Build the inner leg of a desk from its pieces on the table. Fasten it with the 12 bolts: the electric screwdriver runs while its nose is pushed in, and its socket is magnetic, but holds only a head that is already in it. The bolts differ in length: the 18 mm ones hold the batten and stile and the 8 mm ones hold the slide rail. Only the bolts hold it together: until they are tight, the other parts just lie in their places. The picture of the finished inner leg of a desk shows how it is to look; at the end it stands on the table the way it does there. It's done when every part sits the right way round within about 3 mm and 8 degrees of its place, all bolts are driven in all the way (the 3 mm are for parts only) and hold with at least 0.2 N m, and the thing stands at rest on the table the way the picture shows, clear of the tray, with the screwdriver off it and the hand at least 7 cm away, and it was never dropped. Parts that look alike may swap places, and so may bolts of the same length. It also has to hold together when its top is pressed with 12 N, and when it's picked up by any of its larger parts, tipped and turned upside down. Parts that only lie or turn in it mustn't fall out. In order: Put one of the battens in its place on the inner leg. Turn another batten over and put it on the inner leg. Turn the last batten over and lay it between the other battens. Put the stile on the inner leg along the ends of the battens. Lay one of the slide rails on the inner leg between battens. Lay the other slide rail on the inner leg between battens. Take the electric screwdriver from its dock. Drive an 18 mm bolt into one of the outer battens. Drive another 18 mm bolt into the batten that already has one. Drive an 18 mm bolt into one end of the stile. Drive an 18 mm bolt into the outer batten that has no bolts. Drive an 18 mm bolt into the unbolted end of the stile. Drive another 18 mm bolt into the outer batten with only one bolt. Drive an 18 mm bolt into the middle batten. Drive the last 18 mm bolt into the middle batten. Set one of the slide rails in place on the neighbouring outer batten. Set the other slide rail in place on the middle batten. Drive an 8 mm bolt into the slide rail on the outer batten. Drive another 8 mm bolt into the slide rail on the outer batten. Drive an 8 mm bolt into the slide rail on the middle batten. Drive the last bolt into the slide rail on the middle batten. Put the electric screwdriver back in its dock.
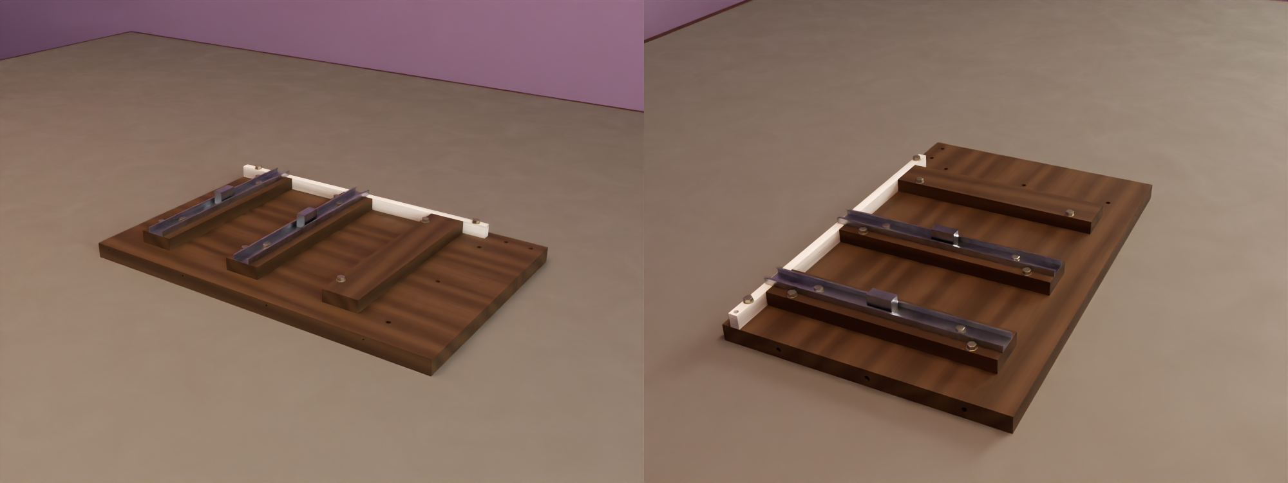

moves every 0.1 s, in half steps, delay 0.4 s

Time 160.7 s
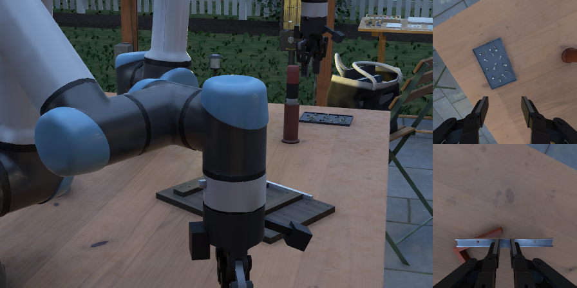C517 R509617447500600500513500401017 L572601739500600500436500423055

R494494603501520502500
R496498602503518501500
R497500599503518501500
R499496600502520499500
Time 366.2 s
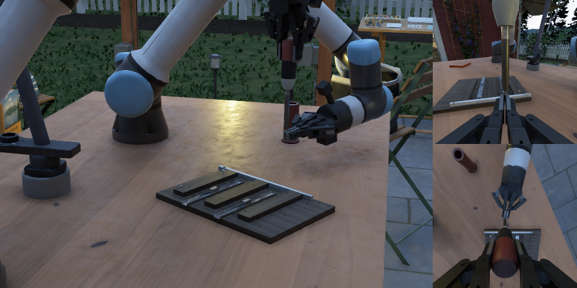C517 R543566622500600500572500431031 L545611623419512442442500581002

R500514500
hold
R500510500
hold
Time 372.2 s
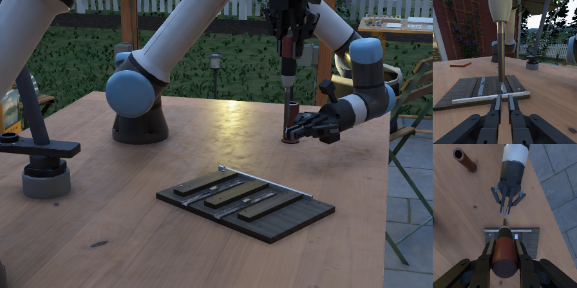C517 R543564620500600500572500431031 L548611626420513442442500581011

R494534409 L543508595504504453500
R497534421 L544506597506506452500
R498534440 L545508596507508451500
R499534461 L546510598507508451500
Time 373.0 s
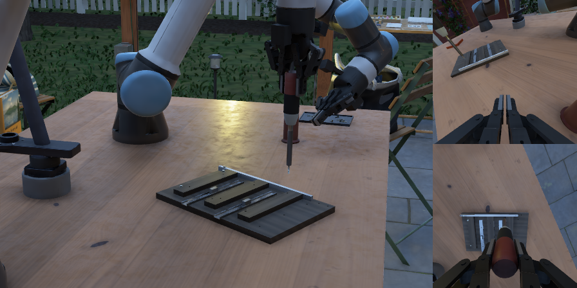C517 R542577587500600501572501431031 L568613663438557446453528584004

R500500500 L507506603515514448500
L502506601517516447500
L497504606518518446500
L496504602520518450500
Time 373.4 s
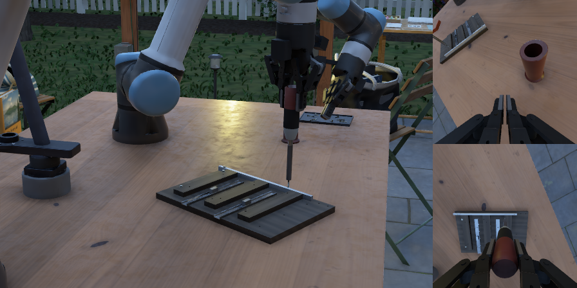C517 R542583584500600500572500431031 L576615684458578453471537588004

L497508604522518449500
L498510601523518451500
L497508604525516452500
L495512596523516457500
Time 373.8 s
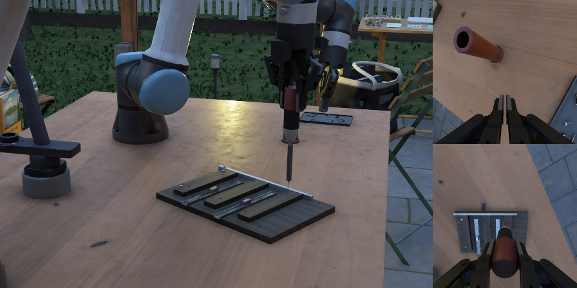C517 R542583584500600500572500431031 L576617707486593466495534594004

L494518579521514463500
L497526558517510473500
L498530531511504485500
L499526513506502493500
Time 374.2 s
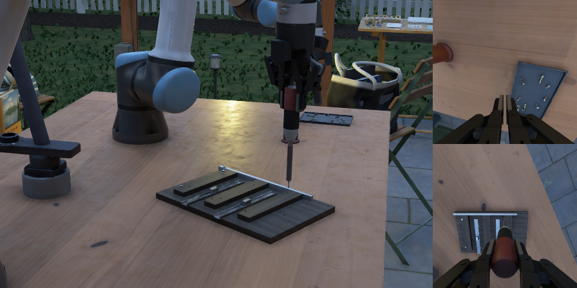C517 R542583584500600500572500431031 L576618730517597480517517597004

L500518504
hold
L500504500
hold
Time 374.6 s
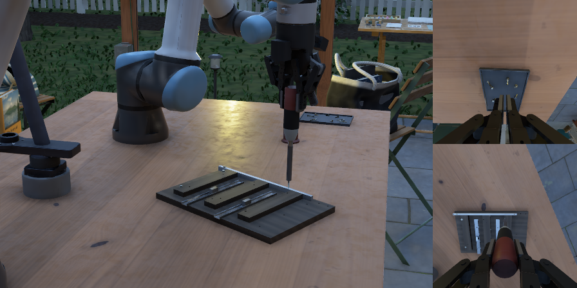C517 R542583584500600500572500431031 L575623743534593489526501596004

hold
hold
hold
hold
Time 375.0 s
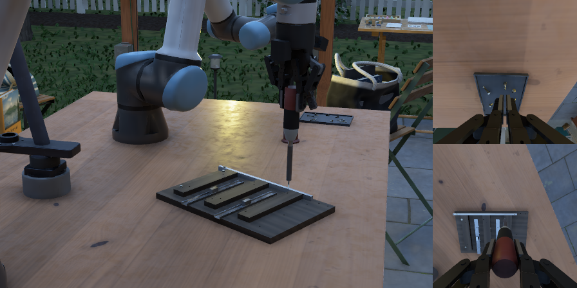C517 R542583584500600500572500431031 L575625743535593490527500596004

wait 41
R499500498 L500506500500498500500
R498500496 L500512500500496500500
R498502494 L500518500500496500500
R496502495 L503520501499496498500
R497504497 L500518500
R499504498 L498514501500498500500
R501506497 L496506500502498506500
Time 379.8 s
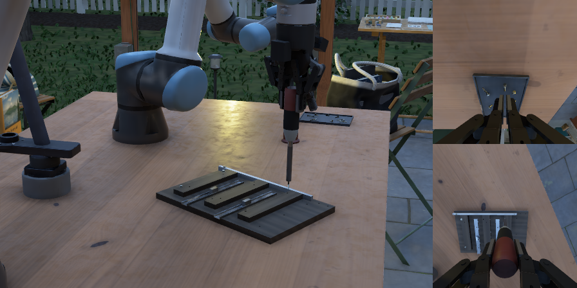C517 R541583584500600500572500431031 L575627743535593491526500597004

R499506498 L495504498505500511500
R500504500 L497504499507500527500
R500502500 L498504501509500542500
R500502500 L497504499510500544500
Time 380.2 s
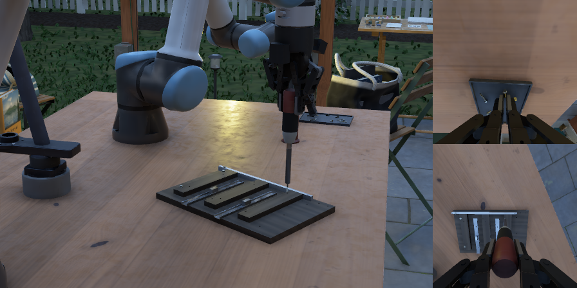C517 R541584583500600500572500431031 L575631743536593491523500597004

L499504498509500537500
L502502499508500523500
R500498500
L502500499501500502500
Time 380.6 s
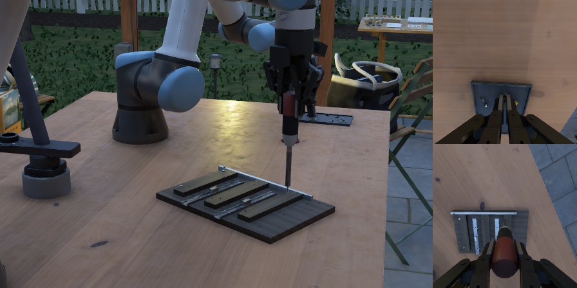C517 R541586583500600500572500431031 L574631743518598496523500597004

hold
hold
L500500500
hold
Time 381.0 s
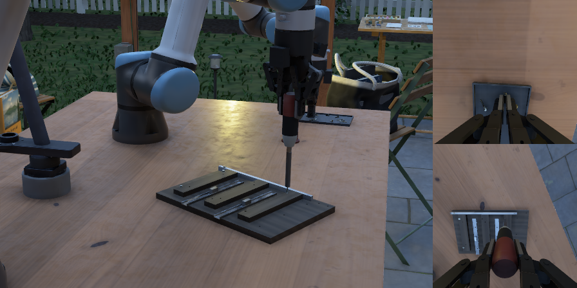C517 R541586583500600500572500431031 L574632743500600500523500597004

hold
hold
hold
hold
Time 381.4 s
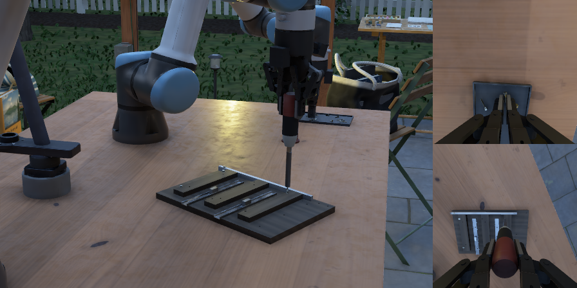C517 R541586583500600500572500431031 L574632743499600501523500597004

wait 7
L500500500500500500495
R500500500
R500504500
R500508500
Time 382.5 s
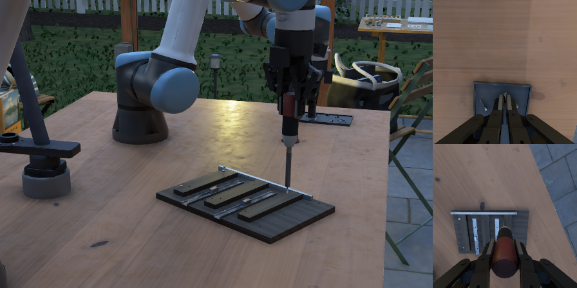C517 R541586583500600500572500431031 L574632743499600501523500597004

R498510501
R498510501
R498512501
R500514500 L500498500
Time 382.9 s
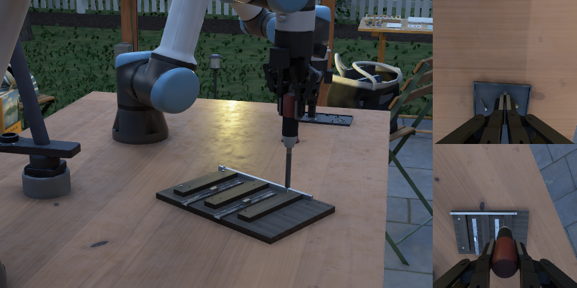C517 R541587583500600500572500431031 L574632743499600501523500597002

R501512502 L500494500
R500512500 L500484500
L499472498
L499460492
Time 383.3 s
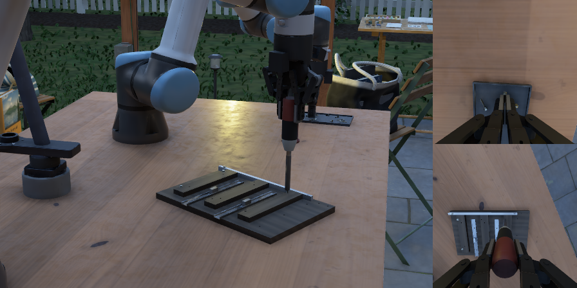C517 R541588583500600500572500431031 L574632743499600501523500597002

R500510500 L499450483499500503500
L497458458501500506500
R500512500 L495472433500498511500
L493488414502498514500
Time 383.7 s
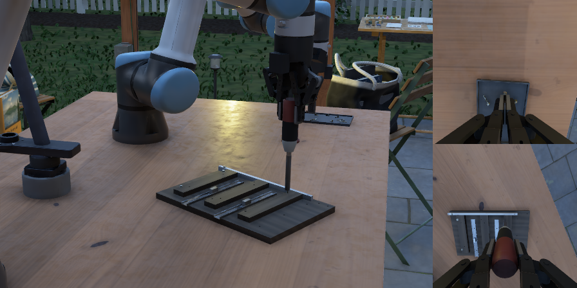C517 R541589583500600500572500431031 L574627743500600501523500597002

R500510500 L493494403500498515500
L496498399500498515500
R500510500 L497498397500496515500
R500512500 L496498395500496515500
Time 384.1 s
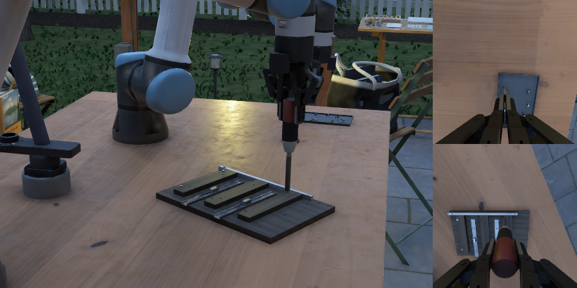C517 R541589583500600500572500431031 L574619732494600501522500597002

L495500398500498515500
L495500398500498515500
L492498401500496515500
L494498400500496515500
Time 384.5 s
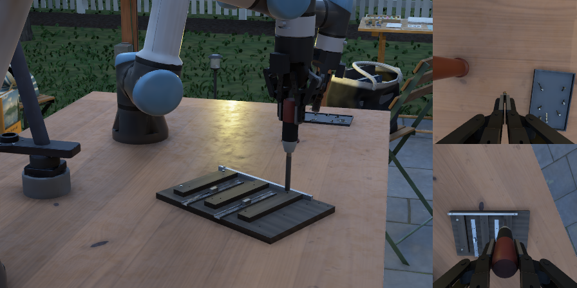C517 R541589583500600500572500431031 L573619710483599502520501598002

L496502399500498515500
L496502399500498515500
L494498400500496515500
L492498399500496515500
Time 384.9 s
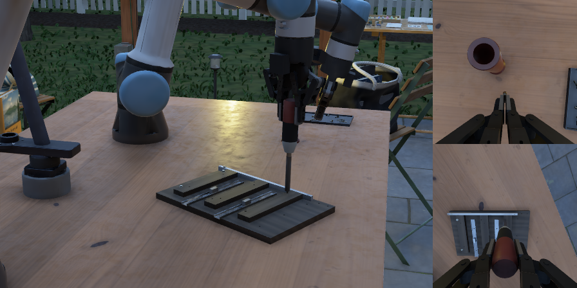C517 R541589583500600500572500431031 L571618687472596503518502598002

R500510500 L490498400500498515500
R500512500 L491498402502498514500
L492500401502496514500
L494500400500496515500
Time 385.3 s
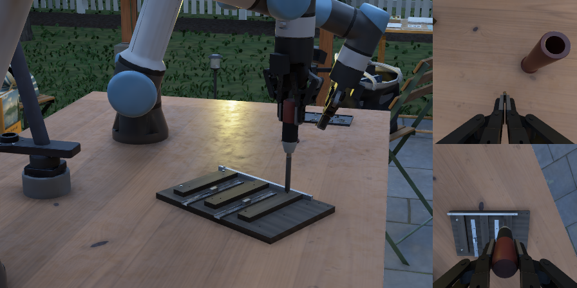C517 R541589583500600500572500431031 L570618666462592504516502599002

R499510498 L496498395501496517500
L499496396500498515500
R500510500 L498496399500498515500
L496496399500496515500
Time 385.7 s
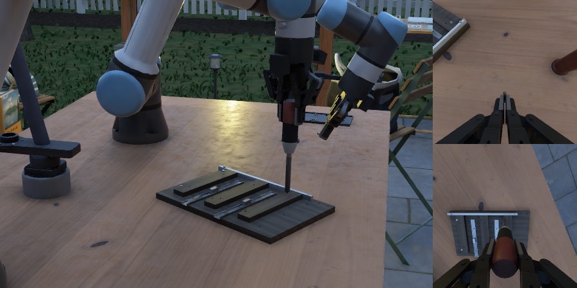C517 R541589583500600500572500431031 L569617644452588505514502599002

R500512500 L494498400503496516500
L493498398503498516500
L491498397503498516500
L493498398500496515500
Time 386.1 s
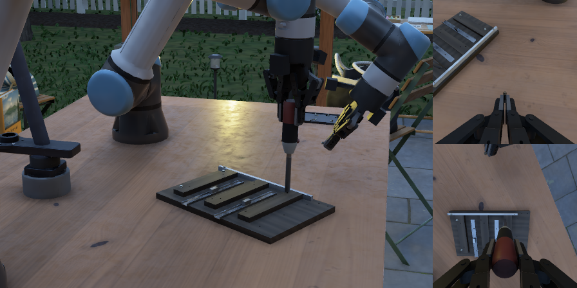C517 R541589583500600500572500431031 L568616621443582505512502599002

L497500397501496517500
L496500399503498516500
L493500403503498516500
L490506415501498513500
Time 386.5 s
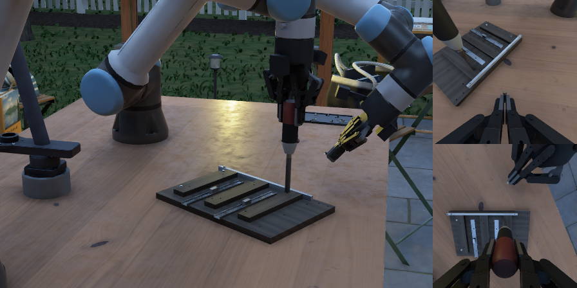C517 R541590583500600500572500431031 L566615599434575506510501599002

R498512501 L486516436500498511500
L482526462499498507500
L478534485500498504500
L475538498
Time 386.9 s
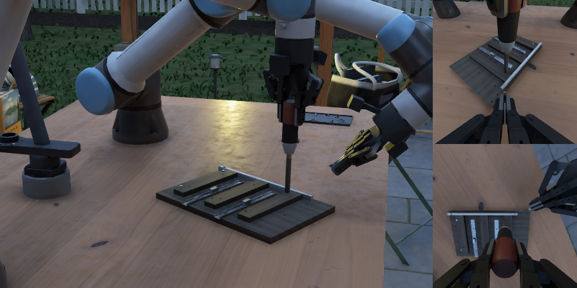C517 R541590583500600500572500431031 L565615577427568507509499600002

L476538504
L482532503
R500512500 L488524503
L494518502
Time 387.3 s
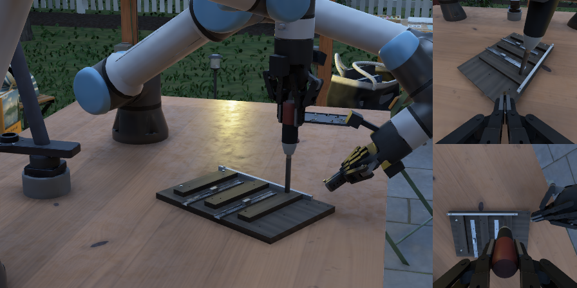C517 R541590583500600500572500431031 L561621570423564507508499600002

L498512501
L502508499
hold
hold
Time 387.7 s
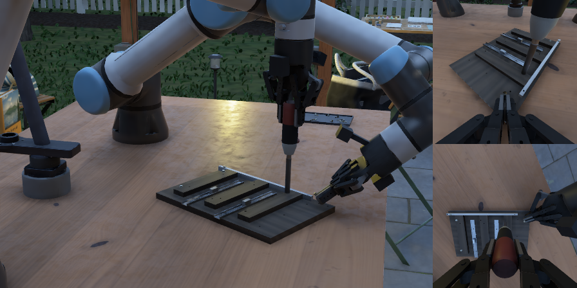C517 R541590583500600500572500431031 L557627571423564506508500600002

R500508500
R500502500
R499496498
R499496498
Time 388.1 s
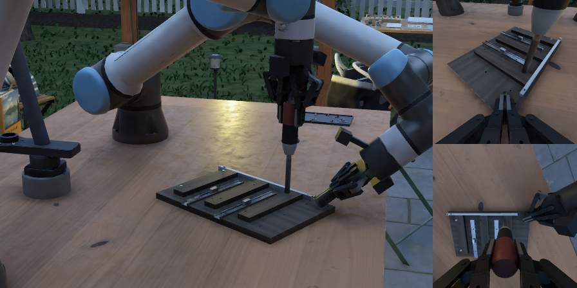C517 R541590583500600500572500431031 L557628571423564506508500600002

hold
hold
hold
hold
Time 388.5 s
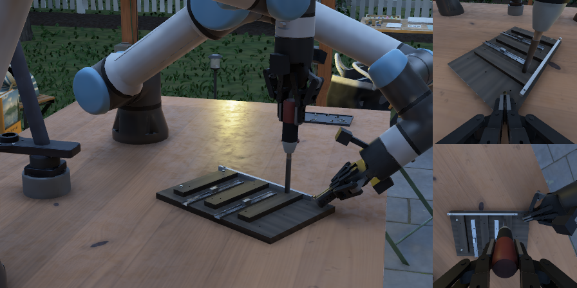C517 R541589583500600500572500431031 L557628571423564506508500600002

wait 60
R500498500
hold
R500492500
R500482500
R499466503
R501454506
R503452512
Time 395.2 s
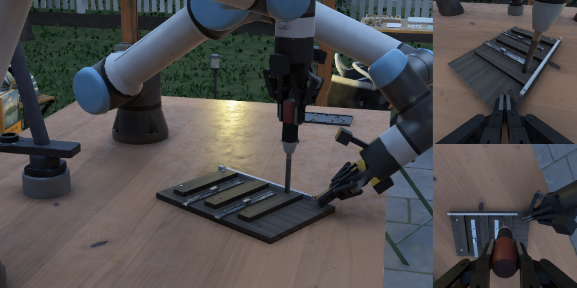C517 R541589583500600500572500431031 L557628571423564506508500600002

R502456521
R502464530 L502496499
R503470538 L503486501
R505476541 L505474502
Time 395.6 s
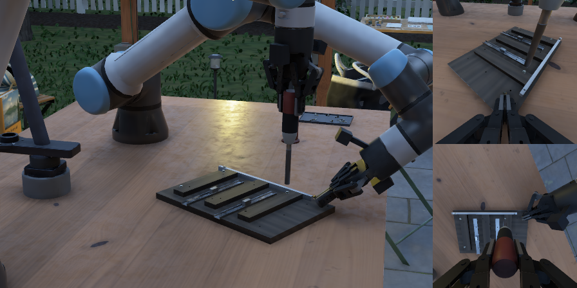C517 R541583584500600500572500431031 L557628571423564506508500600002

R503478542 L511464504498498501500
R502476540 L511460515497492503500
R503476542 L503464533496484506500
R504478544 L493474555494476511500
